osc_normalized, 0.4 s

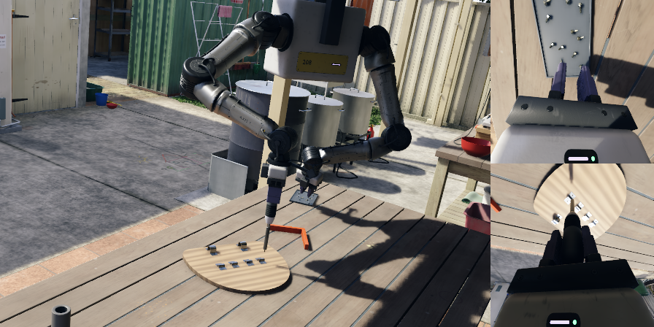R 475 -329 231, 1 0 -100, 87 -49 1, 31. L 20 73 58, -35 24 -90, 80 58 -15, 22. Base. Camera 1803 -1072 801, -86 41 -30, 39 91 13

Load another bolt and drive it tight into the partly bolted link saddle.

[0.000, 0.000, 0.000, 0.000, 0.000, 0.000, 1.00, -0.230, 0.021, -0.064, 0.192, -0.111, 0.167, 0.54, 0.000, 0.000, 0.000]
